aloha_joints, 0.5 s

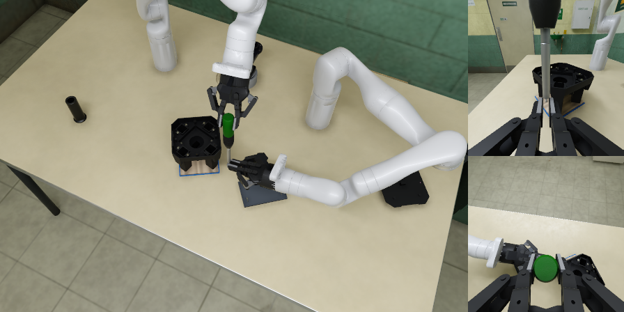R joints 44 31 -35 69 47 74 107, 443 148 1121, 52 9 -85, 16 -99 -1, 31. L joints -60 86 -66 110 -6 40 113, 446 172 899, 0 -98 -21, -100 0 -1, 9. Camera 1017 433 1987, -47 -22 -85, -43 90 1
[-1.050, 1.499, -1.160, 1.927, -0.098, 0.690, 1.974, 0.10, 0.774, 0.538, -0.605, 1.208, 0.826, 1.284, 1.861, 0.36]

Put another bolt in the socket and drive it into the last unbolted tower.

[-1.063, 1.488, -1.155, 1.918, -0.090, 0.712, 1.974, 0.12, 0.774, 0.535, -0.606, 1.205, 0.826, 1.286, 1.862, 0.00]
